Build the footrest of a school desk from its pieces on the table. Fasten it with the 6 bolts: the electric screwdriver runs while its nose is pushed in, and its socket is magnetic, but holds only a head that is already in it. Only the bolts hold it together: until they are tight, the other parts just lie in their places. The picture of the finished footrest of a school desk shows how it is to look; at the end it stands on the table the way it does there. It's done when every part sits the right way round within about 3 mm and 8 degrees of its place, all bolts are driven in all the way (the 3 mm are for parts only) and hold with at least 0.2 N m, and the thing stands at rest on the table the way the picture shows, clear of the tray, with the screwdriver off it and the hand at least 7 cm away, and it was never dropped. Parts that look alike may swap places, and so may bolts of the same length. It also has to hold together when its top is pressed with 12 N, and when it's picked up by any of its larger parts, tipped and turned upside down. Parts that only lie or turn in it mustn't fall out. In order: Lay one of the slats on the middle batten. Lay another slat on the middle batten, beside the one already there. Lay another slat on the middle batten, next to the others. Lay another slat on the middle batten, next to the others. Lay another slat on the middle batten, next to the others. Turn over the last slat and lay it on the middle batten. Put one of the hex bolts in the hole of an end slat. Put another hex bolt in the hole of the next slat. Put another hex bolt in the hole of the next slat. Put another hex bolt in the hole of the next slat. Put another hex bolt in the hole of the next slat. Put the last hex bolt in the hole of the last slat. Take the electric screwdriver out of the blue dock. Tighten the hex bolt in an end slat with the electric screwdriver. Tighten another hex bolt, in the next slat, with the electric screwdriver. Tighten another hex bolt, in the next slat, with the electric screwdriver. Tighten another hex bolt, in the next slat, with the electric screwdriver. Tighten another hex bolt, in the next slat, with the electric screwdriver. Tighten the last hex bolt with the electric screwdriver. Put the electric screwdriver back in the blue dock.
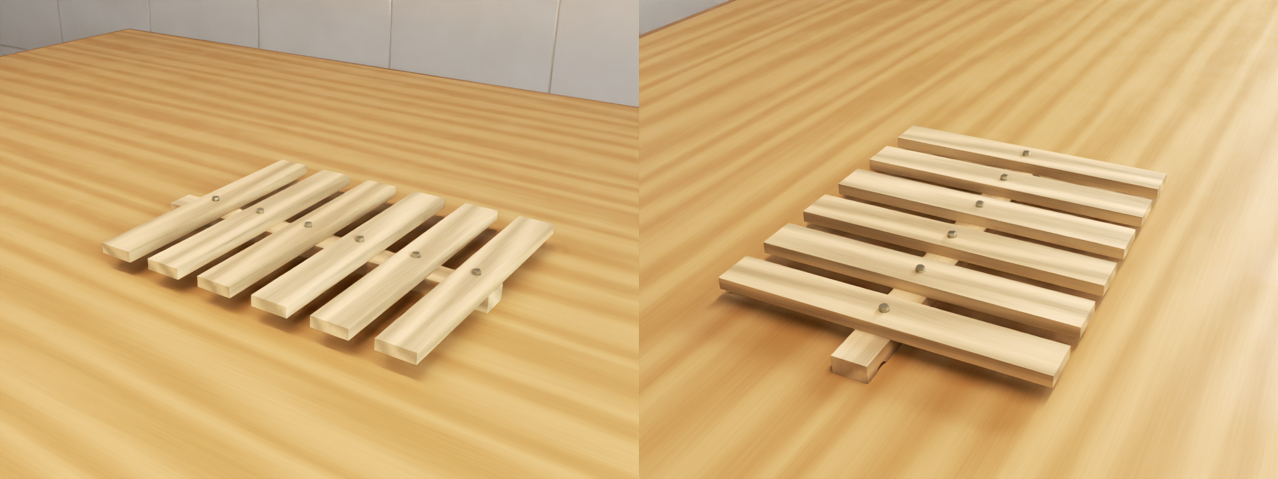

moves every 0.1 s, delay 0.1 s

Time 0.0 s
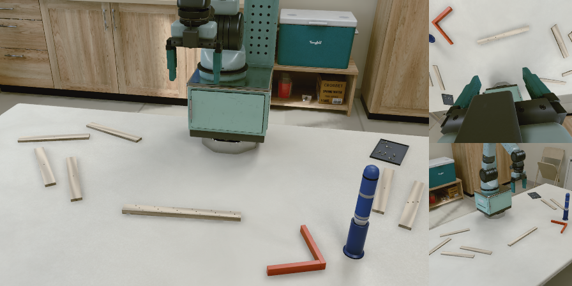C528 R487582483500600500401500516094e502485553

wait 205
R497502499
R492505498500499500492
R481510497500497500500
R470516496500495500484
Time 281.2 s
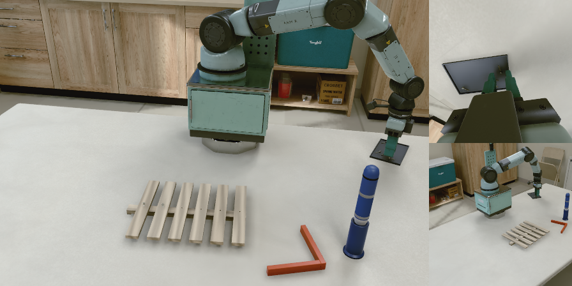C528 R641664543500600500450500414016e585547534

R500508501
R501508500
R501507500
R500506500
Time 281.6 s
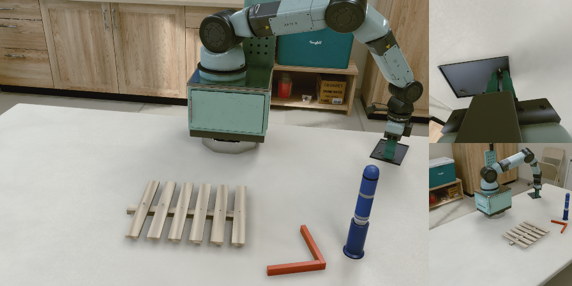C528 R641667543500600500450500414012e586549535

hold
hold
R500500500500501500488
hold
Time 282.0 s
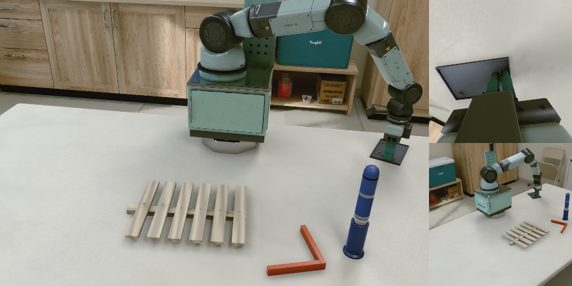C528 R641668543500600500450500414012e586551535

hold
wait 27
R500499500
R500495499
R496490497
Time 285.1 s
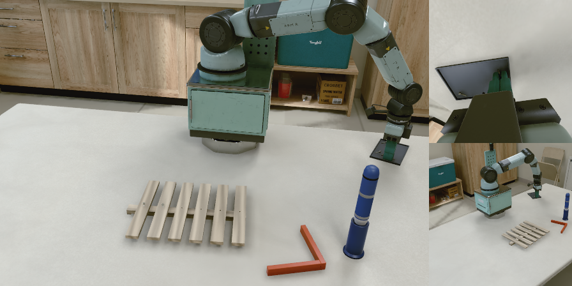C528 R641668543500600500449500414006e586550535

R487485493501501502500e490487489
R476483487502503505500
R465485481503504508500
R458488476504505509500
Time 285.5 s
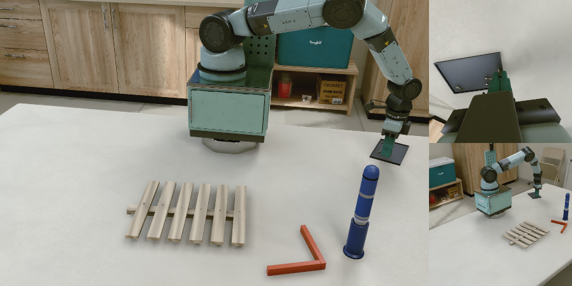C528 R636663540497600501447499415006e582545531

R453491472505506510500
R452492471505506510500
R450493472505506511500
R449492472506506511500
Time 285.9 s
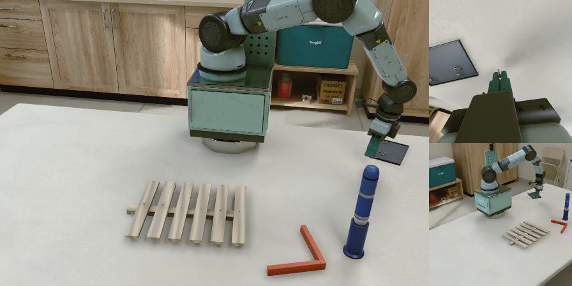C528 R618659530485598508441497419006e573540521

R450493475506506510500
R448494474506506510500
R447494474506506510500e470498474
R448495474507506509500
